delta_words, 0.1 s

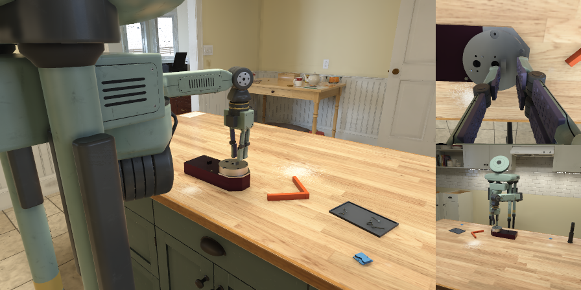R 64 342 929, 0 100 0, 76 0 -65, 22. Base. Camera 1222, 0 32 95, 100 1 0

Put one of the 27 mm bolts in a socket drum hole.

R right 31 up 16 near 19 ccw 5 open 18 B500500500
